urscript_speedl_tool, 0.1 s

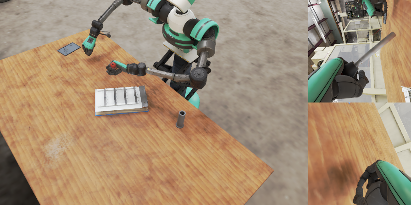R -408 1089 1444, -24 97 9, -30 1 -95, 0, tips 18 39 106, 19 52 108, 6 44 66, -10 42 59, -21 40 54. L -232 964 1095, -81 42 -41, 57 38 -73, 0, tips 35 -64 103, 20 -38 68, 6 -36 68, -9 -32 63, -22 -31 61. Base. Camera 1115, 4 74 67, 100 -6 0

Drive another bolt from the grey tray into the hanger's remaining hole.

speedl(in_tool([0.065, 0.041, -0.014, -0.29, -0.11, -1.09]), a=5) # right
rq_move(255) # right
set_thumb([0.000, 0.000, 0.000]) # right
set_index([0.000, 0.000, 0.000]) # right
set_middle([0.000, 0.000, 0.000]) # right
set_ring([0.000, 0.000, 0.000]) # right
set_little([0.000, 0.000, 0.000]) # right
speedl(in_tool([0.084, -0.080, 0.063, -0.03, 0.31, -0.26]), a=5) # left
rq_move(255) # left
set_thumb([0.000, 0.000, 0.000]) # left
set_index([0.000, 0.000, 0.000]) # left
set_middle([0.000, 0.000, 0.000]) # left
set_ring([0.000, 0.000, 0.000]) # left
set_little([0.000, 0.000, 0.000]) # left
set_base([0.000, 0.000, 0.00])
